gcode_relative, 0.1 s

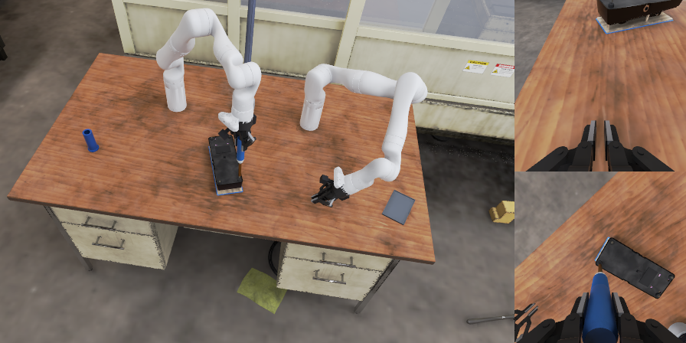R 506 59 1050, 0 -1 -100, -65 -76 0, 30. L 538 382 822, 0 -65 -76, -100 0 0, 10. Camera 1488 197 2151, -62 -4 -79, -14 99 5

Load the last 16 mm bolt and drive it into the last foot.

T1 G91 G1 X0.3 Y-0.5 Z-1.1 A0.2 B0.0 C0.0 S0.2
